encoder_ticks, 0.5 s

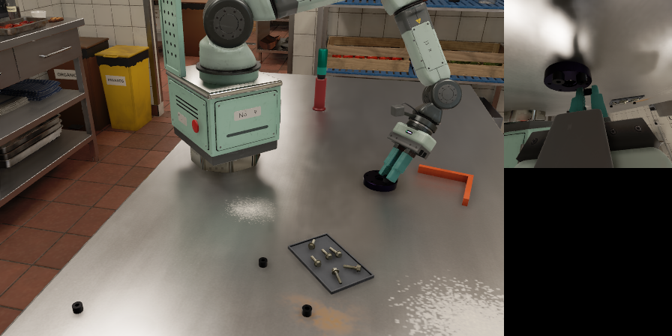R joints 26 69 -24 90 -1 55 -38, 249 -371 803, -61 2 -79, -4 -100 0, 15. Camera -540 -1012 1318, 47 76 -46, 85 -53 0
2340,2829,1777,3069,2040,2670,1612,15

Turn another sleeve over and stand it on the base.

2342,2843,1781,3059,2042,2667,1614,0
